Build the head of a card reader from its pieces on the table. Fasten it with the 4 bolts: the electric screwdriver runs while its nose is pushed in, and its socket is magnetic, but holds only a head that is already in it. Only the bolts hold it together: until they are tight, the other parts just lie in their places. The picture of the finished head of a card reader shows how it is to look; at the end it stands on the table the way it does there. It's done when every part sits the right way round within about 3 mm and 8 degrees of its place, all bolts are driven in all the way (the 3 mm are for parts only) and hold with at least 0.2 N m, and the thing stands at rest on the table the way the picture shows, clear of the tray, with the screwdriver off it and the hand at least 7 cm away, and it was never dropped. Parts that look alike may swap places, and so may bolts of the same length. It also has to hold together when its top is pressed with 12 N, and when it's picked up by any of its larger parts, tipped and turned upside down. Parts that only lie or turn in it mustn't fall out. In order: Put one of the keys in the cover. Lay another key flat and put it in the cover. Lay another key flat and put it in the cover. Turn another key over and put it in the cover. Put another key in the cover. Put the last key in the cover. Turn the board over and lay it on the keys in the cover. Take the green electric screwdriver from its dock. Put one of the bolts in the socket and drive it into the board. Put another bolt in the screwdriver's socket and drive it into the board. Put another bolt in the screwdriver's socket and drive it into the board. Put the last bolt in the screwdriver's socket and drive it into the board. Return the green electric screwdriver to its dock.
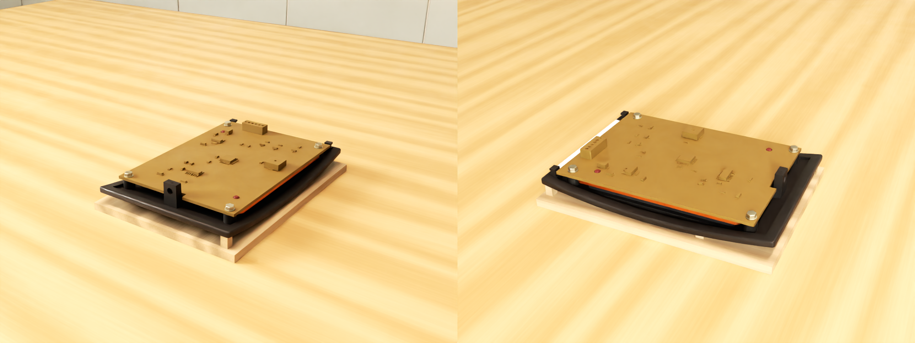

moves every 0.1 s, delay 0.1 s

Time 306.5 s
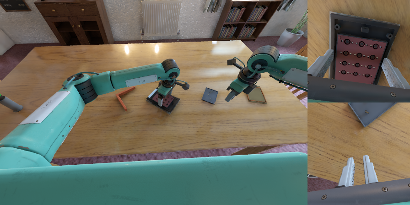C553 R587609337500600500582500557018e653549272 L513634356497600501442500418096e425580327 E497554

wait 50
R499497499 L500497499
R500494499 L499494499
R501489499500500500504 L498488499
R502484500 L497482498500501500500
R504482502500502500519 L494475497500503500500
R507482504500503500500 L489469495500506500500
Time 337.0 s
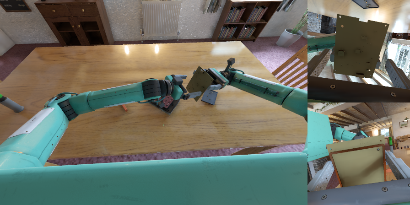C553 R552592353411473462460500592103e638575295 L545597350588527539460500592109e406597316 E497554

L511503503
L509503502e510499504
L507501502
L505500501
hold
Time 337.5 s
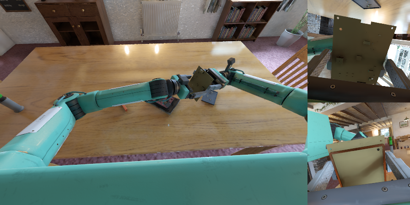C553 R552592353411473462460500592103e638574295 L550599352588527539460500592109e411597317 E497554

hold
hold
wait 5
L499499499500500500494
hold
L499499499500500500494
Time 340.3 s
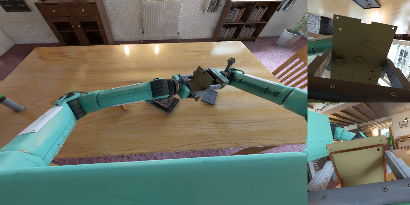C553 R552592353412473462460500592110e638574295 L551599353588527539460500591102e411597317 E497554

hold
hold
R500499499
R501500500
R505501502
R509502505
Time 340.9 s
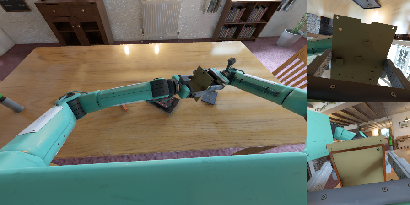C553 R553592354412473462460499592110e638575295 L551599353588527539460500592102e411597317 E497554

R515504506500501499500
R520506506500501498500e499498502
R524508504502503494500 L498499499500498501500
R525507502504506490500 L497500501499494503500
R522506498505510484500 L495503503496488506500
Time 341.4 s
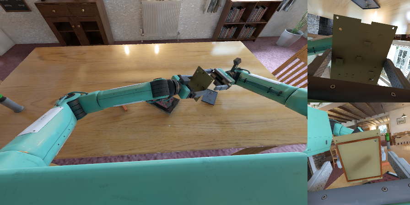C553 R564596357408482466465500594110e640572292 L550599353586529542456500590102e412599317 E497554

R518506494506513477500 L492506506493482509500
R515507490507515473500 L487508510491475512500e526507501
R514507488506516471500 L485510512488470514500
R514508487504517470500 L483512513485466514500
R514508487502517470500 L483513512483465513500e541479515
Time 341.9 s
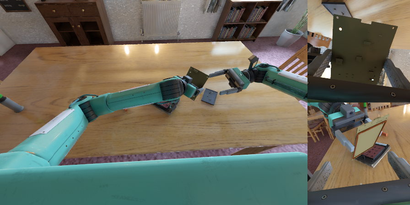C553 R573601353405530492492501600110e653559272 L544605359552555565421502561102e427602317 E497554

R515508487500516469500 L482512512481465511500e534456524
R516507486498516469500 L481511513480465509500e530444525
R515508486496516469500 L482511513479465506500e528447520
R515508487495517470500 L482511512479465503500e526454514
R515508488493517471500 L483511512479466500500e521466508
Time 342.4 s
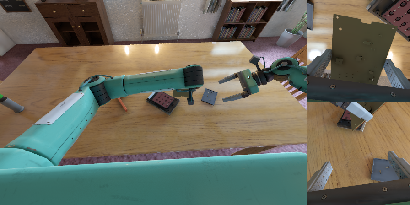C553 R581606346436576514523501597110e657551256 L535612366502583556400502501102e442578328 E497554

R515508487491517470500 L482510513479466498500e518483503
R515509487489517471500 L482511512480466495500
R515508488487517472500 L483511511481466492500
R514506490487515476500 L484511510483468490500
R511505490488513479500 L485513510484469489500
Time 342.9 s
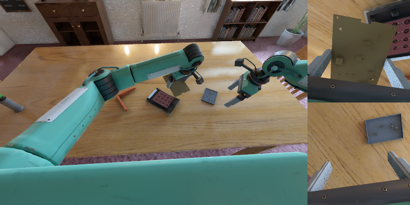C553 R589609340484598509551500586110e656551263 L527618372489598518418501442102e447577327 E497554

R508504492491509485500e494498523 L487512509487473489500
R504502494494505491500 L490512506491480491500
R502500496497503495500 L493509503495487494500
L496506501498493497500
L499501500
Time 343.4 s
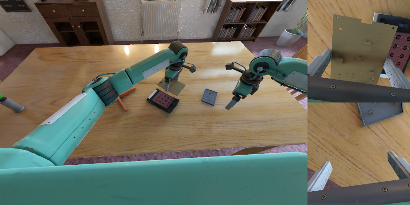C553 R592612338501600501560499580110e654552269 L522625376499600500442500419102e445584326 E497554

hold
hold
L499499499
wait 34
L498499497
L496500494
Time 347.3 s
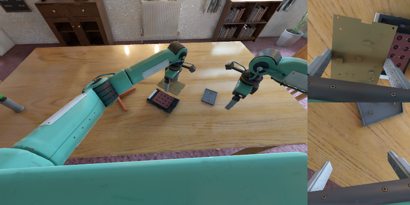C553 R592612338501600500560499580110e654552269 L522625376499600500442500419102e445584325 E497554

L492500488
L486500483
L481502478e475509499
L478506473e468506499
L479507473499499500500
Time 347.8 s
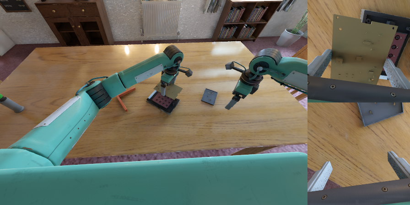C553 R592611338500600500560499580110e654551269 L515626366500600501442501418102e433588325 E497554

L482507476e475505497
L488508482e482501499
R500499499 L493508489500500500500e488497501
L497506494
L498505497
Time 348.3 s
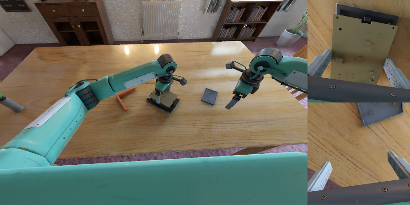C553 R592611338501600500560499580110e654551269 L510630358500600501443500418102e424588324 E497554

hold
L499500499
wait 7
L499500499
L499502498
L499504498
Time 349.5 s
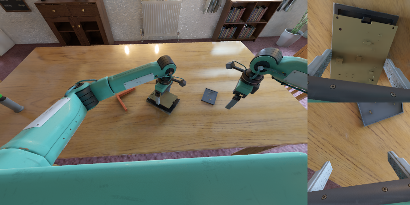C553 R592611338501600500560499580110e654551269 L510632358500600500443500418102e424589324 E497554

L498504499
L498503499
L499503498
hold
L499501499
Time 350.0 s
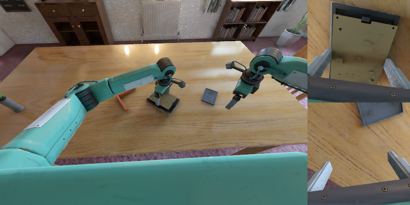C553 R592611338501600500560499580110e654551269 L510634358500600500443500418102e424590323 E497554

L499501499
L499502499
hold
L499501499
L499499499
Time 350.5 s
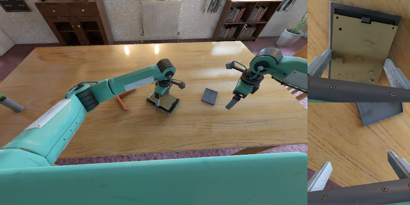C553 R592611338501600500560499580110e654551269 L509635358499600500443500418102e424590323 E497554

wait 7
L500499499
L500500500
L501501500
hold
hold
hold
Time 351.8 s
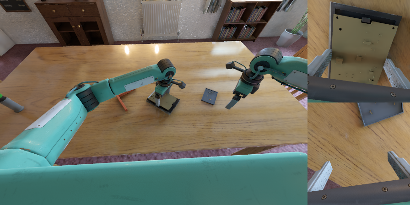C553 R592611338501600500560499580110e654551269 L510635358499600500443500418102e424590323 E497554

hold
L499499499
L499499499
L498500499
hold
L499501498
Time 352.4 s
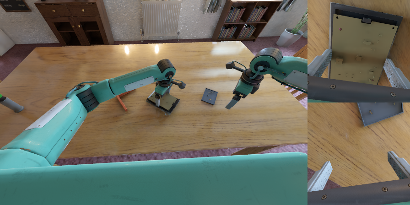C553 R592611338501600500560499580110e654551269 L510635358500600500443500418102e424591323 E497554

hold
L500501498
L500500499
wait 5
Le498494502
hold
hold
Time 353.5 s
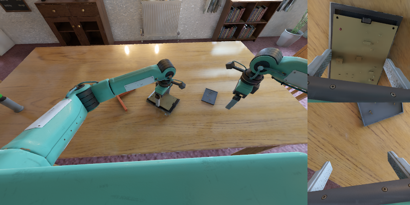C553 R592611338501600500560499580110e654551269 L510636358500600500443500418102e424589324 E497554

hold
L499499499501501500514
hold
hold
hold
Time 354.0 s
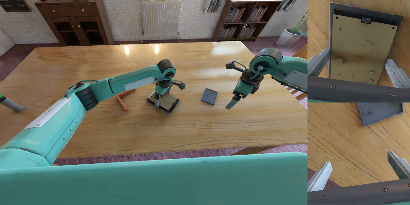C553 R592611338501600500560499580110e654551269 L510636358499600501442500418110e424589324 E497554

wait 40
R499497499 L499497499
R499494499 L499493499
R498490500 L497486499
R498487501500500500494 L495480498500500499494
R497488506500499499500 L488473498
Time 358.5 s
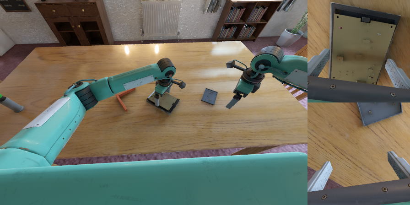C553 R592608338501600501560499580110e654551270 L509632358500600501442500419110e422587324 E497554

R496492511499498499494 L481467499500499500494e484482505
R493500517499497498500 L472461499e474466507
R490508523499496498494 L467459498500500500494e468462505
R489513526498496497500 L463459497e465459502
R490516527498496497494 L463462497499500500494e466464499
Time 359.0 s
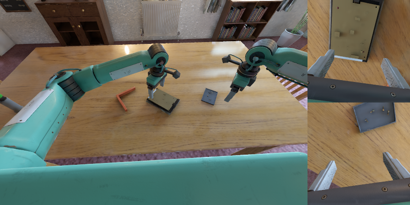C553 R589609347503600499556499583092e649552282 L497614357500600501442501418093e408571326 E497554

R491517528499495497500 L463461497e467466496
R492518527499495497494 L462461496499500500494e466464493
R492515524499496498500 L462460495
R492512519499497498494 L463462495500500500494e470466488
R494508513500498498500 L463462496e471465486
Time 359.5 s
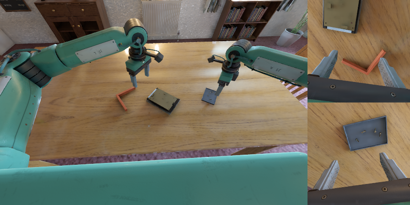C553 R585617361508600495549500587074e641554295 L478593355500600501443501418075e390552322 E497554

R496505507500498499494e493503510 L462461497500500500494e471467484
R499503502 L460467497e472476482
R500501500500500500494e499507502 L459472498499500500494e472475479
L455476498e469476475
R499496499501500500494 L452483496500500500495
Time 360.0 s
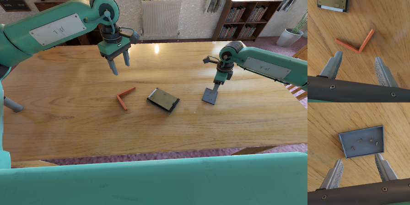C553 R583619364509599495547500588062e640555298 L459577355500600501442501418063e377540314 E497554

R499500498 L448493494
R499499499500500500494 L447496495
L446498494
R500499499500500500494 L445498493
R500499499 L445498493
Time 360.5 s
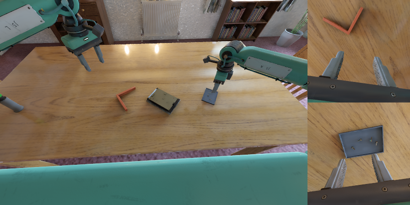C553 R583619364509599495547500588044e640555298 L430572352501600501442501418058e356539294 E497554

R500499499500500499494 L444498493e475503466
L445499495
R500499499500500500494 L445499497
L445500497
R500499500500500500494 L445499497
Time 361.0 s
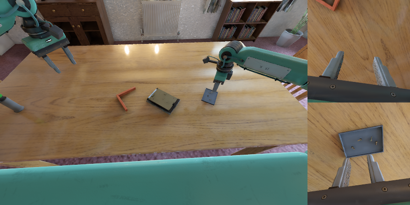C553 R584619364510599495547500588032e640555298 L401572350501600501442501418058e345542277 E497554

L446498495
R500499499500500500494 L447498495
L447498495
R500500499501500500494 L448498495e493500481
L448498495
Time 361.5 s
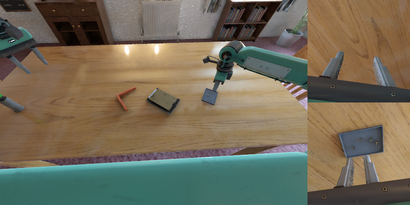C553 R584619365510599495547500588014e640555298 L372572348501600500442501418058e339544263 E497554

R500499499500500500497 L448499495
L448501494
L446502494
L446504494
L448506495
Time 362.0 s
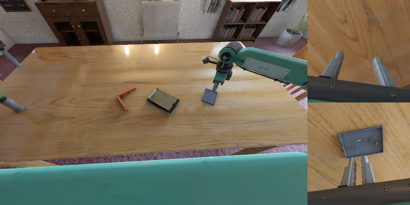C553 R583620365510599495547500588011e640555298 L344574346501600500442501418058e337546256 E497554

R501500499 L448507495
L446507494
L446507494
L448507496
L454506497e503496512
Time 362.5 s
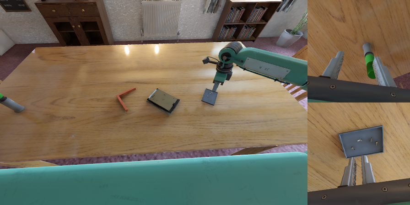C553 R584620365510599495547500588011e640555298 L315578343501600500442501418058e337547256 E497554

L463503497
L475500497
L485499497
R501499499 L493499499
L499499500500500500500
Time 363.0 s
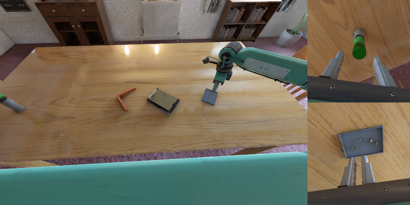C553 R584620365510599495547500588011e640555298 L300580341501600500442501418058e338545259 E497554

hold
hold
L501498499
hold
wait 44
R501500499500501500500 L501499499
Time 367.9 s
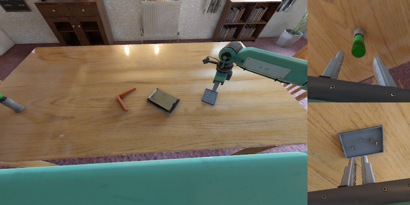C553 R584620365510599495547500588011e640555298 L299580342501600500442501418058e338545259 E497554

R501501499500505500500 L501502499
R500504499500511500500 L501506500
R500508499500520500500 L502513500500500501500
R499511499500529500500 L502521499500500501497
R498514499501537500500 L500529499500500501507
